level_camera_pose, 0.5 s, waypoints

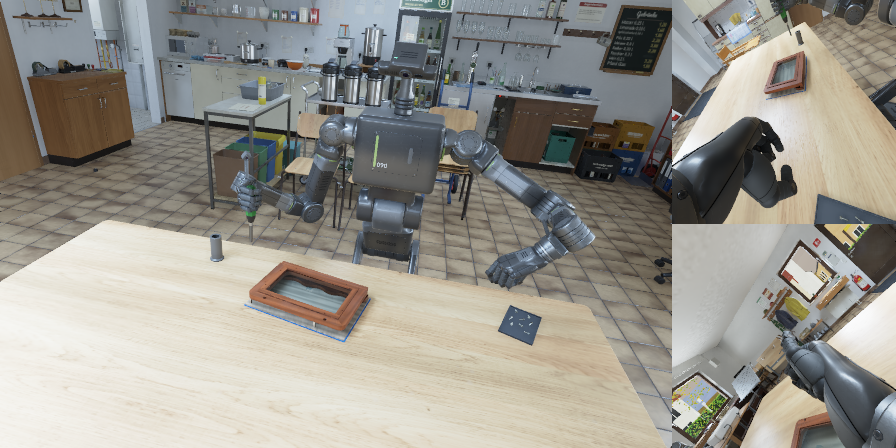R -168 480 1100, 85 -6 -52, -53 -15 -84, 0, tips 54 100 78, 22 48 78, 5 43 75, -11 41 73, -29 44 74. L 499 609 904, -2 98 18, 100 0 6, 11, tips 17 -28 106, 17 -66 108, 7 -44 74, -10 -40 66, -21 -39 60. Base. Camera 779, 3 45 89, 100 -7 0
R458620525585494448447485416000t500500500i500500500m500500500r500500500l500500500 L625652476498598518600500506011t500500500i500500500m500500500r500500500l500500500 B500500500

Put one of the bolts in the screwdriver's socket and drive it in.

R485622511591494459459486410000i500500496m500501495r500501497l500500499 L633661480505598519595501468009t500499500i500502500
